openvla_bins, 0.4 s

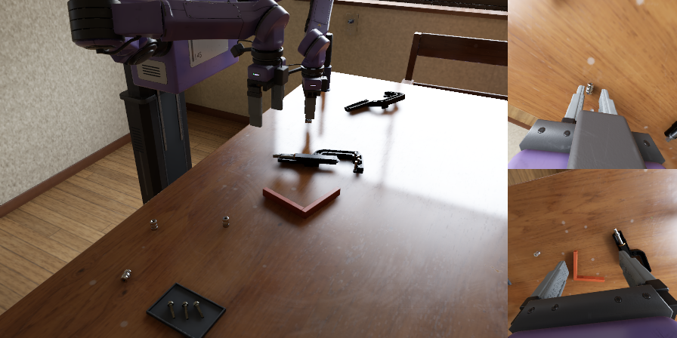R 31 -132 1003, 1 85 53, 50 -47 73, 94. L 174 -177 1343, 1 85 53, -2 53 -85, 30. Camera 600, -1 -85 -53

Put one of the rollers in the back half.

128 128 128 128 128 128 255 138 137 137 128 134 132 82
